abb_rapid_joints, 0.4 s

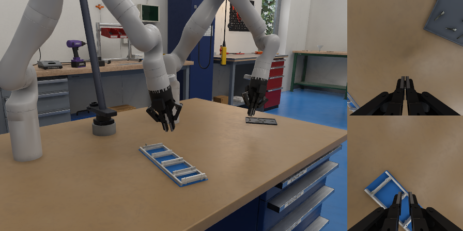R joints 42 32 -5 108 -18 29 -86, 357 60 109, 0 29 -96, 82 55 17, 14. L joints -22 37 27 107 -33 57 100, 394 524 90, 0 -28 -96, 52 82 -24, 2. Camera 1093 -584 408, -71 65 -26, 67 74 1
T_ROB_R: MoveAbsJ [41.6,31.7,-5.2,108.2,-18.0,29.2,-85.8], vmax, fine, tool0;
T_ROB_R: g_MoveTo 14.1;
T_ROB_L: MoveAbsJ [-21.7,36.8,27.4,107.1,-33.1,57.2,99.8], vmax, fine, tool0;
T_ROB_L: g_MoveTo 1.9;

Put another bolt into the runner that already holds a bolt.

T_ROB_R: MoveAbsJ [29.3,33.8,-18.3,106.8,-13.0,26.0,-61.8], vmax, fine, tool0;
T_ROB_L: MoveAbsJ [-18.7,34.6,19.2,110.2,-35.7,57.4,110.0], vmax, fine, tool0;
T_ROB_L: g_MoveTo 0.0;
